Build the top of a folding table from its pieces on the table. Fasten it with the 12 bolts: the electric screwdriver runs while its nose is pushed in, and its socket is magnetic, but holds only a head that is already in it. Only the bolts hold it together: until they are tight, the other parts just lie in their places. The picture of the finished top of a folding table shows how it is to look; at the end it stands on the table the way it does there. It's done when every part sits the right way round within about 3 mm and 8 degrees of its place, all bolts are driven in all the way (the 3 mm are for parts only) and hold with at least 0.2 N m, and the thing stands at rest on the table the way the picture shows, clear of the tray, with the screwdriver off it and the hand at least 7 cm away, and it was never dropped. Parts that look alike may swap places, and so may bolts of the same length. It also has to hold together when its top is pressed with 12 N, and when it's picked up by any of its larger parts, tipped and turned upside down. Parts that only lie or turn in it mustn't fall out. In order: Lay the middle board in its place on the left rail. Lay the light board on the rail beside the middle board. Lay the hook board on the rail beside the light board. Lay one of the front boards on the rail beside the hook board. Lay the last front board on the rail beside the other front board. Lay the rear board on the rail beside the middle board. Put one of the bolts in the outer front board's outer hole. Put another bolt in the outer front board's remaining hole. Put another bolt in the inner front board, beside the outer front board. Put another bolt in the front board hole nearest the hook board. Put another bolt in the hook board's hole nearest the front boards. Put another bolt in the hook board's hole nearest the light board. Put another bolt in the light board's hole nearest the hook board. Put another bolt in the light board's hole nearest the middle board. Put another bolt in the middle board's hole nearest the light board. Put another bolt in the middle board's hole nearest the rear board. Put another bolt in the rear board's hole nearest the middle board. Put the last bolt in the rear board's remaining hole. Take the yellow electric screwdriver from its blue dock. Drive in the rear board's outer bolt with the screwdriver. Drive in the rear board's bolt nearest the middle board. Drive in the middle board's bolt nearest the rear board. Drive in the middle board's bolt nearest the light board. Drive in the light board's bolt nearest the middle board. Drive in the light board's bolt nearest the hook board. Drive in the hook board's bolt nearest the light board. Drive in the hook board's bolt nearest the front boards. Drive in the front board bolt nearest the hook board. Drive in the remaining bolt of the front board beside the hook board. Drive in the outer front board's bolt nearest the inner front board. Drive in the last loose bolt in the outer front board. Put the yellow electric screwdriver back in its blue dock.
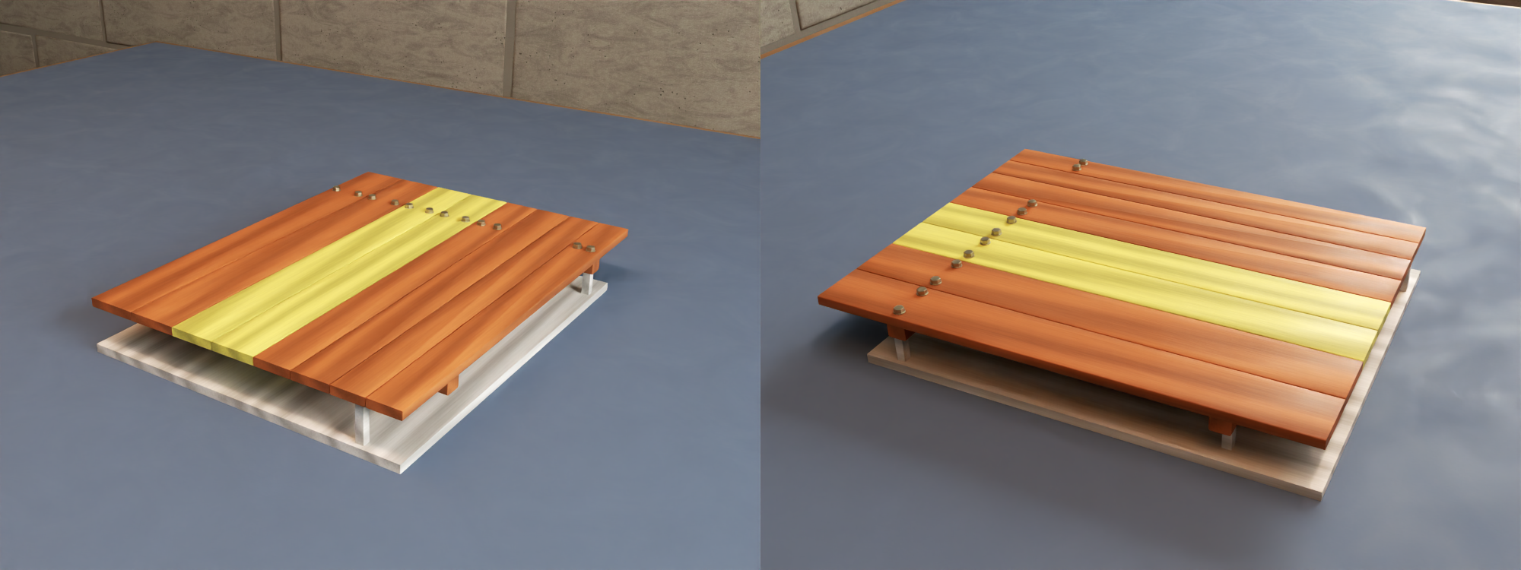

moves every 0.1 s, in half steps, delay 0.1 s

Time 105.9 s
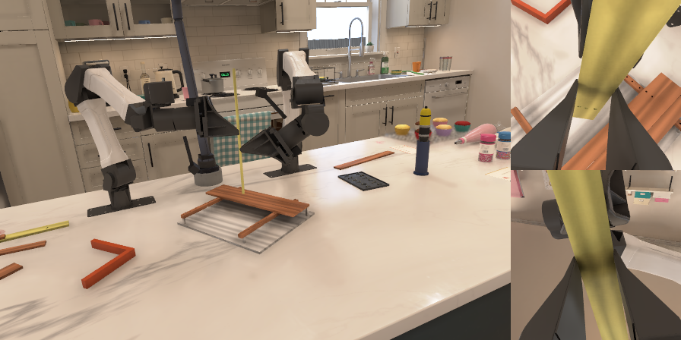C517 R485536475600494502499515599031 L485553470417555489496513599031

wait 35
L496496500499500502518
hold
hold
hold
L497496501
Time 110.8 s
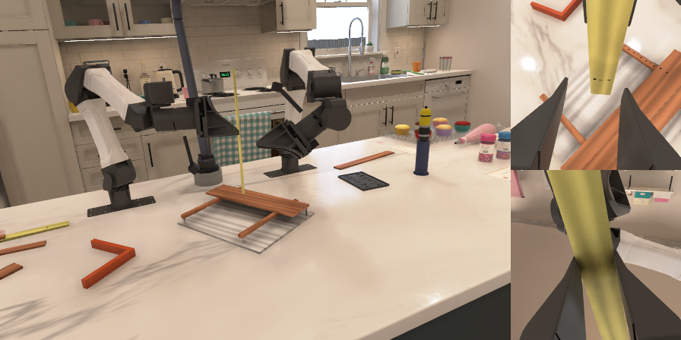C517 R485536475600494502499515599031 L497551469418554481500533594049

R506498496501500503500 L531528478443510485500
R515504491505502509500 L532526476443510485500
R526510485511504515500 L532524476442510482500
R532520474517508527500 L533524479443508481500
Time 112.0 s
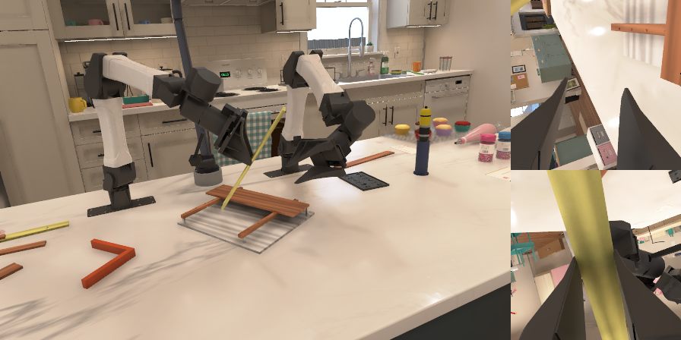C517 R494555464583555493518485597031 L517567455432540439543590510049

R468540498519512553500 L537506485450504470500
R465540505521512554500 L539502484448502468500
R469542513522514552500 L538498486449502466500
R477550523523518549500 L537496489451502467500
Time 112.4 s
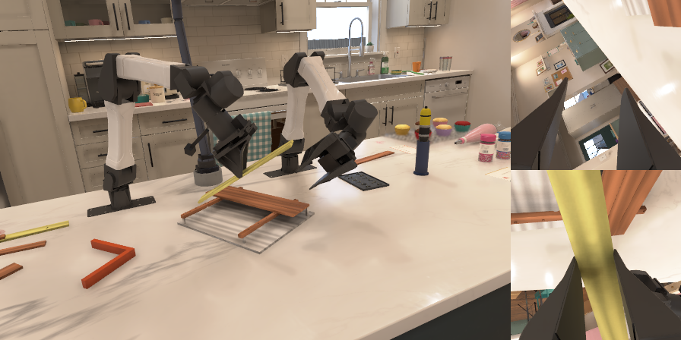C517 R488564463557582497533480592031 L524569451437530428561577479049

R490558530525524543500 L537492489452502465500
R496566535525528539500 L535490493450500464500
R501568535521528533500 L535486495451500462500
R502562527515522526500 L535482499453498463500
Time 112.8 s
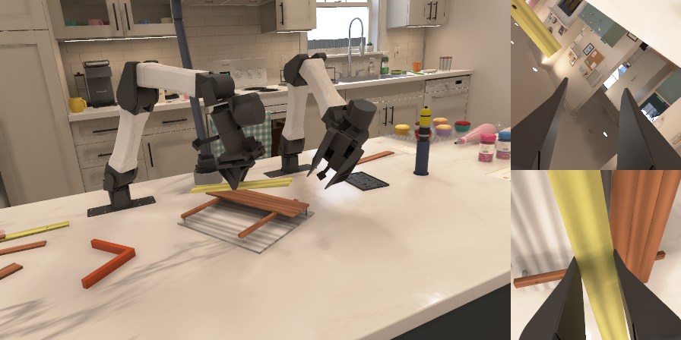C517 R485575469530595506552478582031 L531568449443519420576549457049

R501554518510514517500 L535478499453498461500
R501536509505508509500 L533476505453496461500
R500520504 L532476507453496461500
R499510502 L530472512456494460500
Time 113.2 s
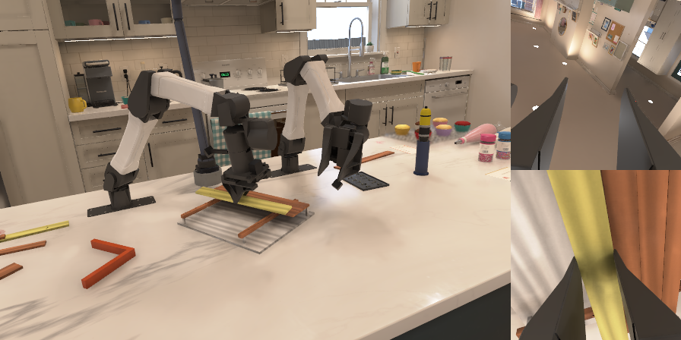C517 R485586473519597512564479574031 L538565449448507415585513449049

L530468517456494460500
L525468519461494464500
L522472516466494468504
L514476512475496477500
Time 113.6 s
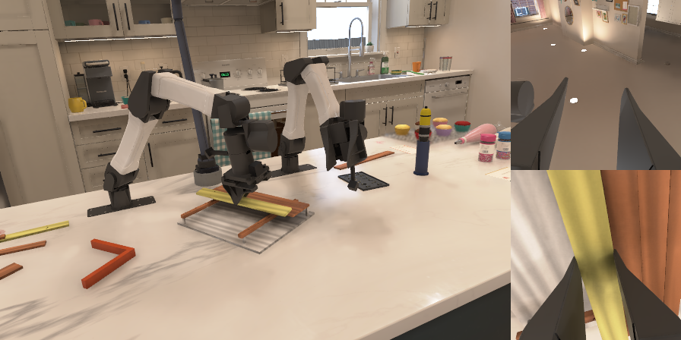C517 R485586473519597512564479574031 L544560451451496413585476454049

L509482510483498484500
L504488506490498492500
hold
L501496503497500497500
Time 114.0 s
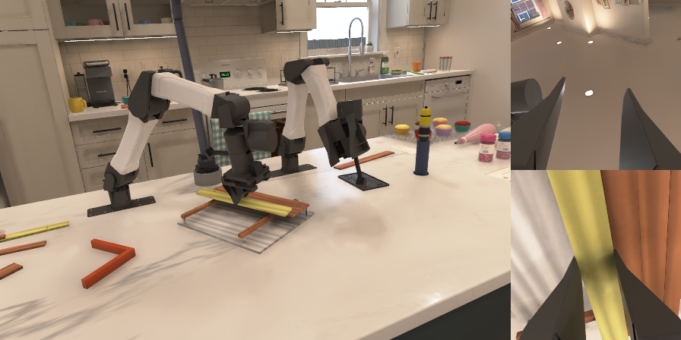C517 R485586473519597512564479574031 L546557453453490412583461460053

hold
L499496502498500499503
hold
L503496503498500499495
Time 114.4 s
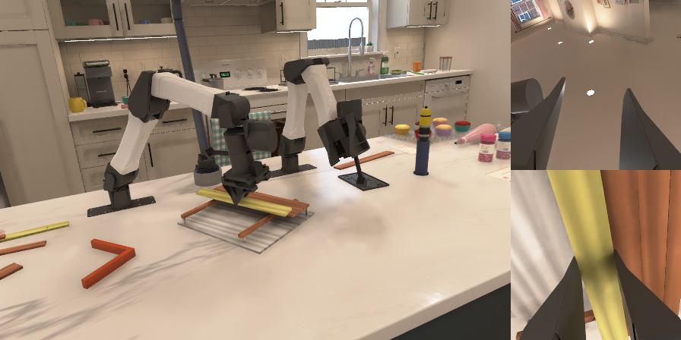C517 R485586473519597512564479574031 L545557453452490413582460460056

hold
L499498502
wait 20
R502502501500500500500
R502502501501500498500
R502506501503500499500
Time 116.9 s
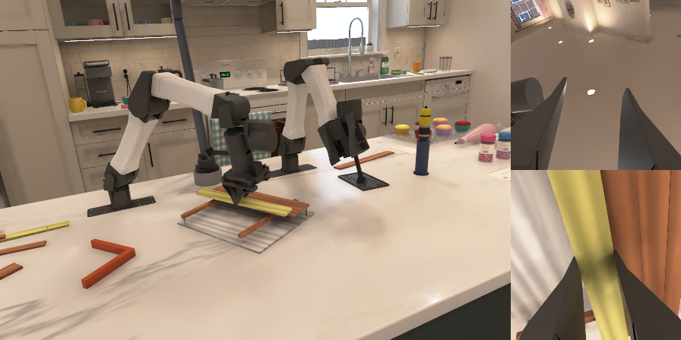C517 R485586472519597512564479574031 L546556453452490413582460460051

R502508501
R503508499
R503510499503502499500
R500512500
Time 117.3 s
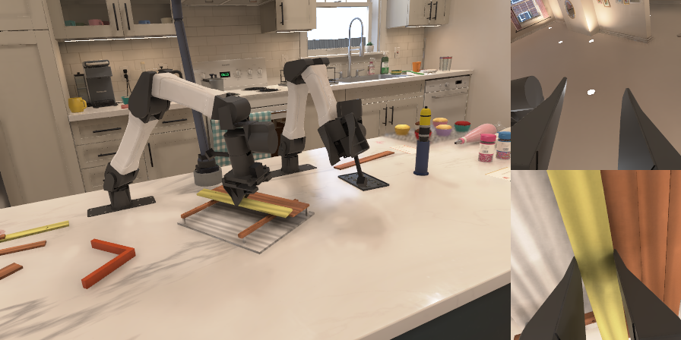C517 R486587472520597512564478573031 L546556453452490413582460460051

R499514502
R499512502
hold
hold
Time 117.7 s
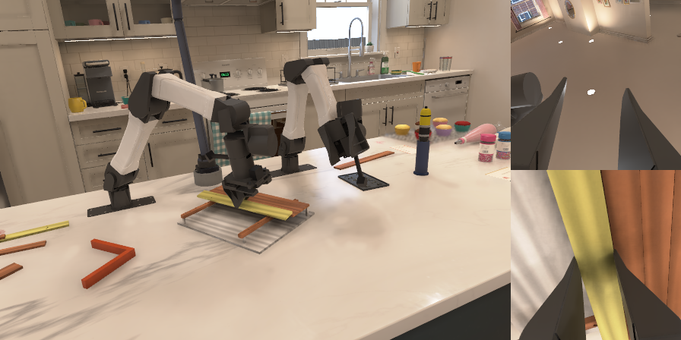C517 R486588473520597513564477573031 L546556453452490413582460460051

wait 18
R501504503
R501498503
R500494500500500500500
R500494500499500502500
R500496500
R502500501
R502504501
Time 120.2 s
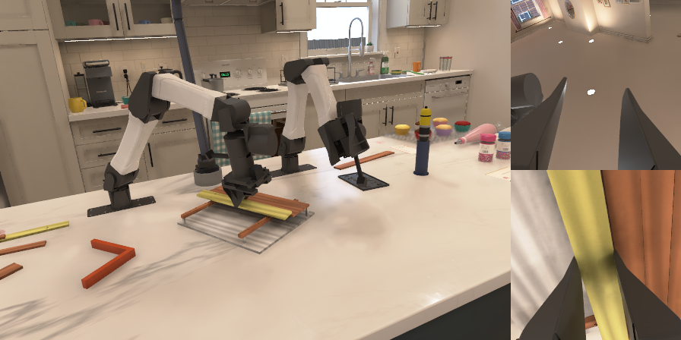C517 R486588473519597512565478573031 L546556453452490413582460460051

R501506503
R500508504
R499508502
R501506503
hold
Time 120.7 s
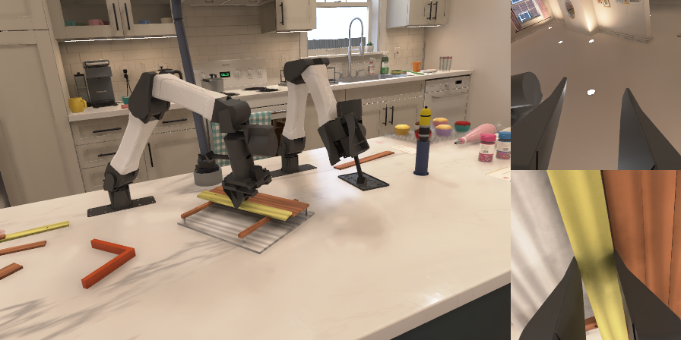C517 R485589473519597512565478573031 L546556453452490413582460460051

hold
hold
R500506500
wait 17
R499506502502500501515
R499506502502500501506
hold
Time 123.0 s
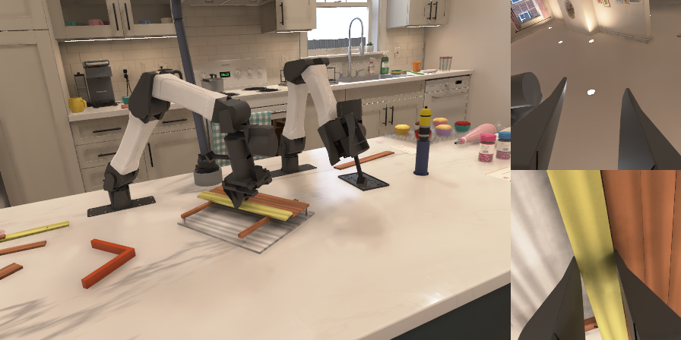C517 R486589473519597513565478573042 L546556453452490413582460460051

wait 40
R499504502
R500494500500500500500
R501480498499500497500
R499472491499502497500
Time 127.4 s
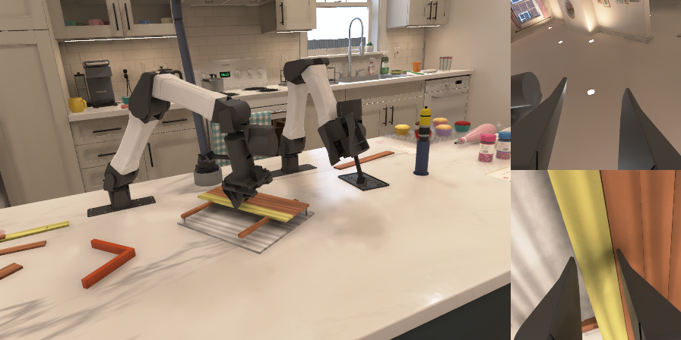C517 R485589473519597513565478573037 L546556453452490413582460460051

R493468480497504497500
R482468460496510498500
R471470440496516498500
R458480424498522499500
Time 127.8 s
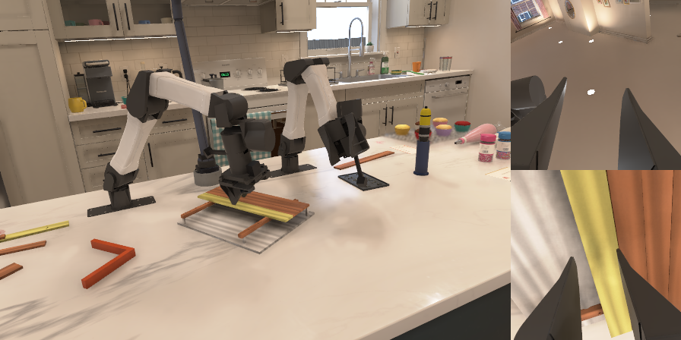C517 R484584469520597511567478571037 L546556453452490413582460460051

R448492416497526501500
R439496412495528502500
R431496415497526503500
R426494417497528501500
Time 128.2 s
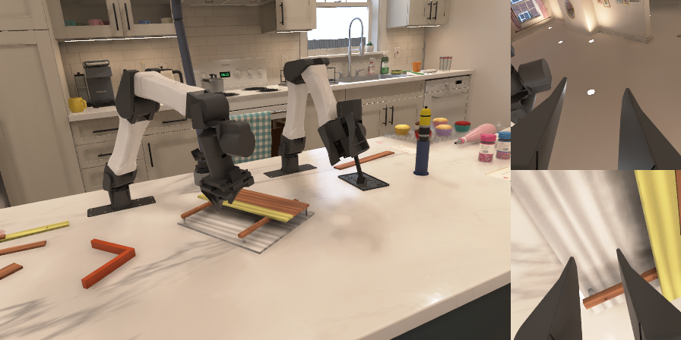C517 R474583453521598506578480559037 L546556453452490413582460460051

R423494420497528501503
R418496427497528503500
R416500432497528503500
R411500437498528504500
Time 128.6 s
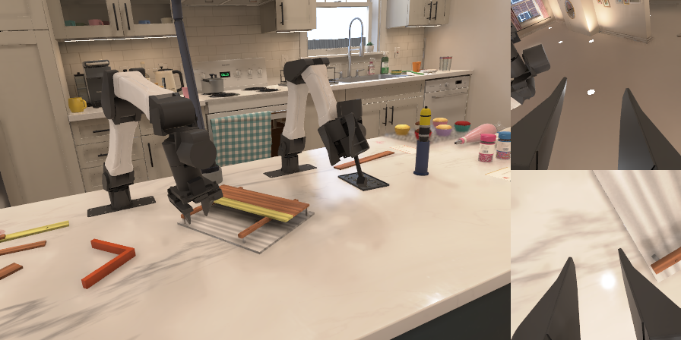C517 R459583436520598500588482543040 L546556453452490413582460460051

R407498437498530504500
R406496446497530503500
R404498456497530503500
R401500467498530504500
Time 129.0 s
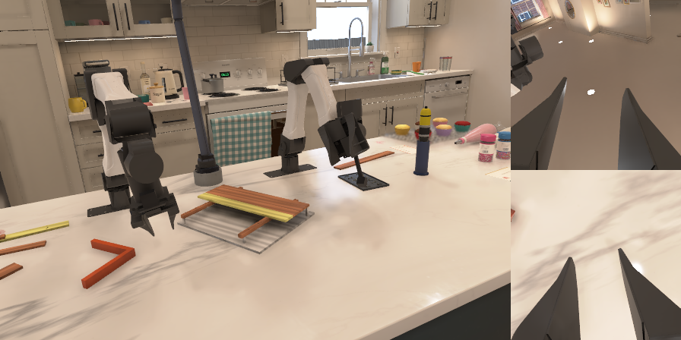C517 R441583424517598495596485524040 L546556453452490413582460460051

R398500470498530504504
R395496476498530504500
R393494481498530504500
R393496486498530504500
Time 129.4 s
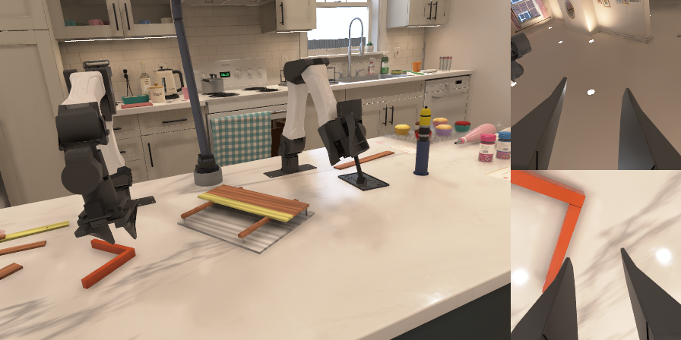C517 R420584418513599492599487504044 L546556453452490413582460460051

R392498488498530504500
R394502495498530504500
R391504502498530504500
R390502510498530504500
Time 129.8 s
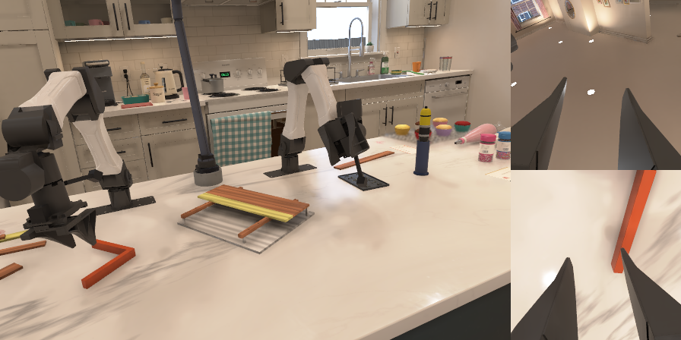C517 R399584416508599490598490484044 L546556453452490413582460460051

R387498516498532504503
R391498522500532504500
R393500527500530504500
R397500533500530504500
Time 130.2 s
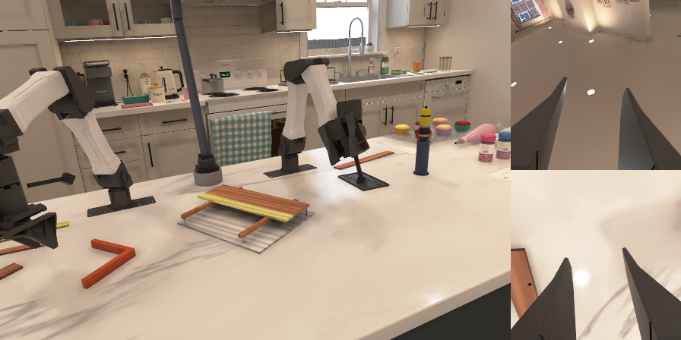C517 R377584419504599489592492463047 L546556453452490413582460460051

R396498541501532503500
R401496545501532503500
R404496549500530504505
R407500557502532505500
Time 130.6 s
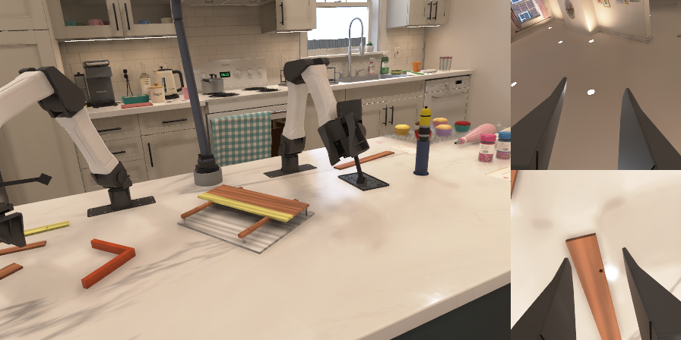C517 R356585426500599490582495443047 L546556453452490413582460460051

R412504565503532503500
R417504574503532503500
R423500581503532503500
R429498583503532503500
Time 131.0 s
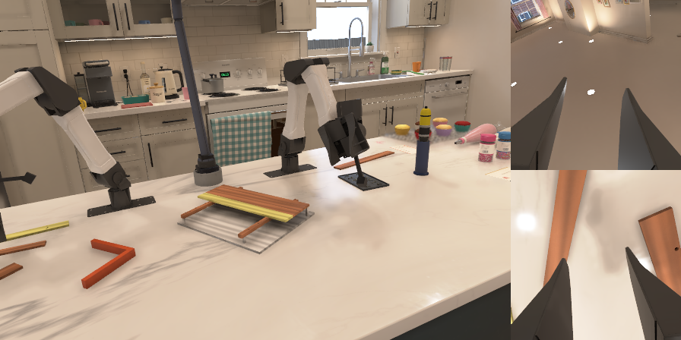C517 R338585438495600493568498427052 L546556453452490413582460460051

R435500583503532503500
R447508580503530503500
R457514571501526503500
R471524555502518501500
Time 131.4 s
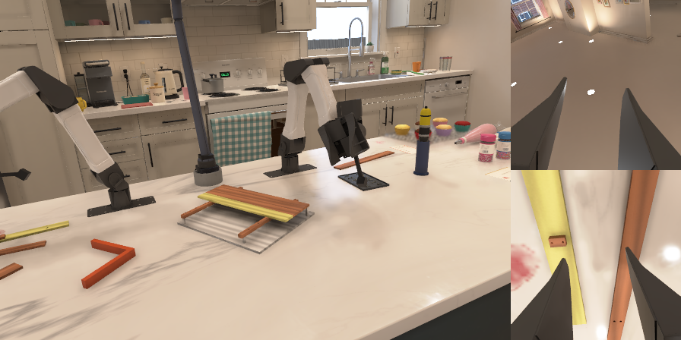C517 R325586455492600496550501413052 L546556453452490413582460460051

R480532537502512501500
R489530521502506501500
R494524508
R498516504
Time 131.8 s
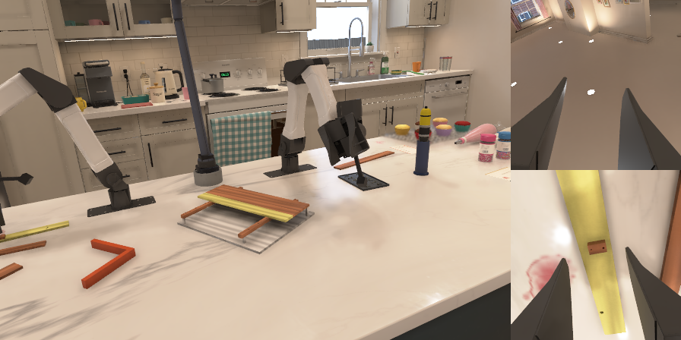C517 R321591463492600498542502409052 L546556453452490413582460460051

hold
hold
R498506504
hold
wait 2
